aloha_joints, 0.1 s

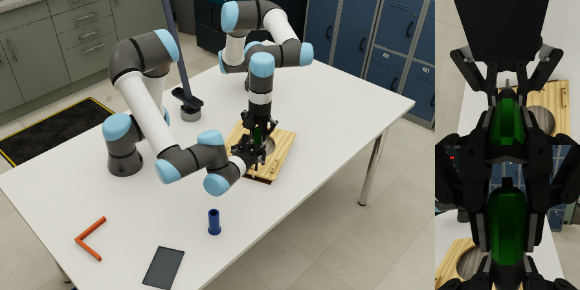R joints -10 22 97 53 27 -157, 559 -154 237, -25 95 -19, 97 25 -1, 30. L joints 38 36 51 87 89 -38, 557 -148 289, 0 -2 -100, -97 -24 0, 32. Camera 1286 -1002 1202, -56 51 -65, 69 72 -3
[0.669, 0.631, 0.883, 1.518, 1.559, -0.659, 0.37, -0.176, 0.376, 1.688, 0.927, 0.465, -2.743, 0.35]

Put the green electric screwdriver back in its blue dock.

[0.669, 0.631, 0.887, 1.521, 1.558, -0.667, 0.57, -0.176, 0.377, 1.683, 0.923, 0.467, -2.742, 0.21]
